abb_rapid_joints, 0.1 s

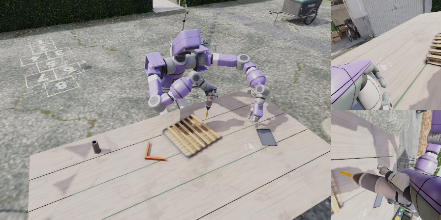R joints 104 22 -55 120 62 -80 -48, 497 70 225, 76 12 -64, -36 90 -26, 0, tips 71 93 79, 21 35 82, 5 37 72, -12 43 47. L joints 128 58 -110 73 -51 44 158, 614 294 76, -13 -28 -95, -91 42 0, 4, tips 18 -33 106, 18 -61 108, 6 -44 74, -10 -40 66. Torso joints 317. Base. Camera 1353 -647 1063, -70 30 -64, 40 92 -1
T_ROB_R: MoveAbsJ [103.5,21.9,-55.2,120.1,61.6,-79.7,-48.5], vmax, fine, tool0;
T_ROB_R: g_MoveTo 0.0;
T_ROB_R: Set_thumb [70.9,92.8,78.6];
T_ROB_R: Set_index [20.8,35.0,82.0];
T_ROB_R: Set_middle [4.6,37.0,71.7];
T_ROB_R: Set_ring [-12.2,42.6,47.0];
T_ROB_L: MoveAbsJ [128.4,58.3,-110.5,73.4,-51.5,43.8,158.3], vmax, fine, tool0;
T_ROB_L: g_MoveTo 4.4;
T_ROB_L: Set_thumb [17.7,-32.8,106.3];
T_ROB_L: Set_index [17.9,-60.7,108.2];
T_ROB_L: Set_middle [6.5,-43.6,73.8];
T_ROB_L: Set_ring [-10.0,-39.8,66.0];
Set_torso [317.2];
Set_base [0.0,0.0,0.0];

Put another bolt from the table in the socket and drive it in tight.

T_ROB_R: MoveAbsJ [103.7,21.8,-55.1,120.0,62.1,-79.9,-48.4], vmax, fine, tool0;
T_ROB_R: Set_thumb [64.6,95.4,80.7];
T_ROB_R: Set_index [21.0,34.5,76.4];
T_ROB_R: Set_middle [5.4,38.4,64.9];
T_ROB_R: Set_ring [-13.1,45.3,46.4];
T_ROB_L: g_MoveTo 4.6;
T_ROB_L: Set_thumb [17.7,-32.6,106.3];
T_ROB_L: Set_index [17.7,-60.9,108.2];
T_ROB_L: Set_middle [6.4,-43.6,73.9];
T_ROB_L: Set_ring [-10.0,-39.8,66.1];
Set_base [0.3,-32.1,5.2];
